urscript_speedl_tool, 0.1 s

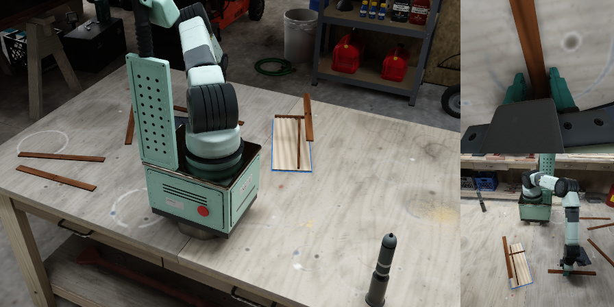R -60 986 1639, 0 100 0, -42 0 -91, 37. Camera 1003, -1 58 81, 100 1 0

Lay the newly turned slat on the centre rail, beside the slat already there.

speedl(in_tool([0.010, -0.002, 0.010, 0.00, 0.00, -0.09]), a=5)
rq_move(154)
